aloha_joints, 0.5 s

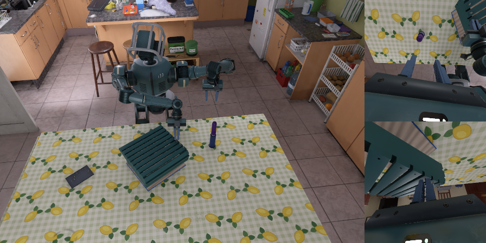R joints 105 -12 -106 82 -110 81 -84, 489 132 196, 61 -7 -79, -1 100 -10, 6. L joints 136 63 -103 97 -65 115 26, 388 352 404, 0 0 -100, -18 -98 0, 46. Torso joints 350. Base. Camera 1468 93 1283, -72 6 -70, 9 100 -2
[2.374, 1.102, -1.797, 1.685, -1.142, 2.014, 0.457, 0.42, 1.827, -0.217, -1.843, 1.423, -1.928, 1.421, -1.474, 0.05, 0.350, 0.000, 0.000, 0.000]

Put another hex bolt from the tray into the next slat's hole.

[2.375, 1.102, -1.797, 1.685, -1.142, 2.014, 0.457, 0.42, 1.823, -0.211, -1.846, 1.433, -1.929, 1.414, -1.477, 0.00, 0.350, 0.000, 0.000, 0.000]
